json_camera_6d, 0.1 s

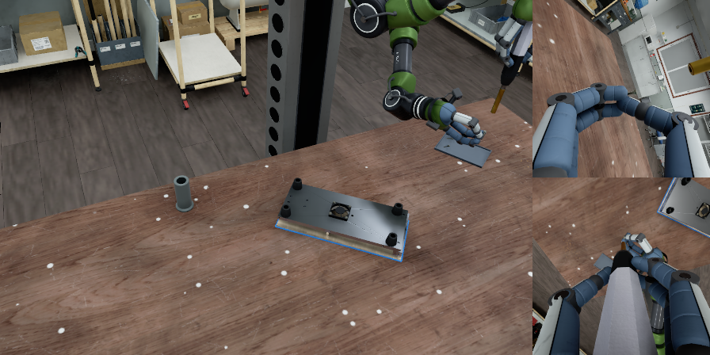R 541 -260 1023, -1 74 67, -99 8 -10, 19, tips 0 -17 145, 12 20 146, -12 18 146. L 531 -95 1161, 79 55 -28, -16 -25 -95, 0, tips 0 4 128, 12 -2 130, -12 -4 130. Base. Camera 1683, 2 -73 -68
{"right": {"position": [0.541, -0.260, 1.023], "rotation": [0.133, 0.666, -0.734, -0.991, 0.085, -0.102], "gripper": 0.019, "thumb": [0.000, -0.017, 0.145], "index": [0.012, 0.020, 0.146], "middle": [-0.012, 0.018, 0.146]}, "left": {"position": [0.531, -0.095, 1.161], "rotation": [0.598, -0.794, 0.111, -0.159, -0.253, -0.954], "gripper": 0.000, "thumb": [0.000, 0.004, 0.128], "index": [0.012, -0.002, 0.130], "middle": [-0.012, -0.004, 0.130]}, "base": [0.000, 0.000, 0.000]}

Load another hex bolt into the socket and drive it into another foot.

{"right": {"position": [0.541, -0.261, 1.023], "rotation": [0.133, 0.666, -0.734, -0.991, 0.084, -0.102], "gripper": 0.004, "thumb": [0.000, 0.011, 0.131], "index": [0.012, -0.006, 0.134], "middle": [-0.012, -0.005, 0.136]}, "left": {"position": [0.531, -0.095, 1.162], "rotation": [0.598, -0.794, 0.111, -0.159, -0.253, -0.954], "gripper": 0.000, "thumb": [0.000, 0.004, 0.129], "index": [0.012, -0.003, 0.130], "middle": [-0.012, -0.003, 0.129]}, "base": [0.000, 0.000, 0.000]}
